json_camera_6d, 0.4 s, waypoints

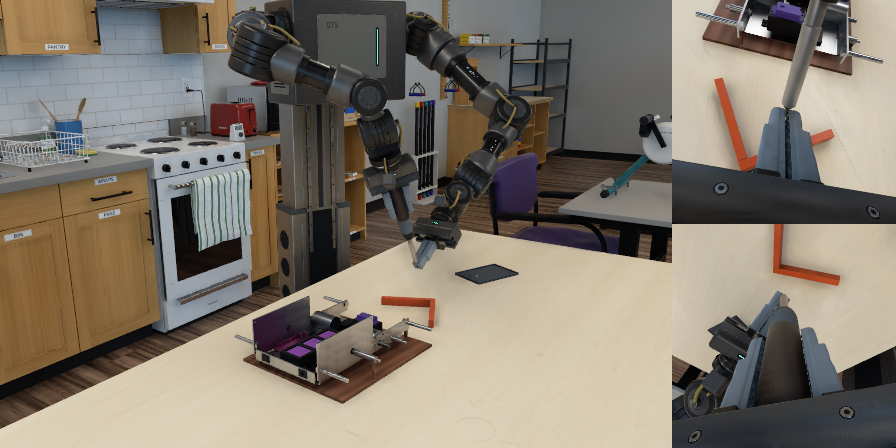R 146 -32 1443, 29 79 55, -93 36 -3, 30. L 201 93 1540, -50 75 -43, -77 -15 62, 2. Base. Camera 602, -2 -97 -26
{"right": {"position": [0.146, -0.032, 1.443], "rotation": [0.217, 0.504, -0.836, -0.933, 0.359, -0.026], "gripper": 0.030}, "left": {"position": [0.201, 0.093, 1.540], "rotation": [-0.403, -0.643, -0.651, -0.768, -0.149, 0.623], "gripper": 0.002}, "base": [0.000, 0.000, 0.000]}

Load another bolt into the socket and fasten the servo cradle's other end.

{"right": {"position": [0.146, -0.032, 1.443], "rotation": [0.217, 0.501, -0.838, -0.934, 0.355, -0.030], "gripper": 0.000}, "left": {"position": [0.197, 0.094, 1.538], "rotation": [-0.395, -0.639, -0.660, -0.769, -0.163, 0.618], "gripper": 0.000}, "base": [0.000, 0.000, 0.000]}
